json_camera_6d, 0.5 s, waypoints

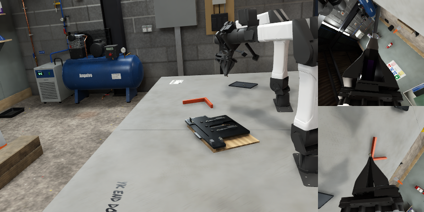R 345 -164 1577, -34 94 6, -79 -25 -56, 2. L 276 -253 1308, -47 -11 88, -63 73 -25, 30. Camera 540, -10 -94 -32
{"right": {"position": [0.345, -0.164, 1.577], "rotation": [0.509, 0.240, -0.827, -0.789, -0.253, -0.560], "gripper": 0.002}, "left": {"position": [0.276, -0.253, 1.308], "rotation": [0.618, 0.670, 0.411, -0.632, 0.734, -0.248], "gripper": 0.030}}

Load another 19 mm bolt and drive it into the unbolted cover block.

{"right": {"position": [0.321, -0.176, 1.494], "rotation": [0.049, -0.084, -0.995, -0.907, -0.421, -0.009], "gripper": 0.000}, "left": {"position": [0.277, -0.245, 1.324], "rotation": [0.625, 0.654, 0.425, -0.615, 0.749, -0.248], "gripper": 0.020}}
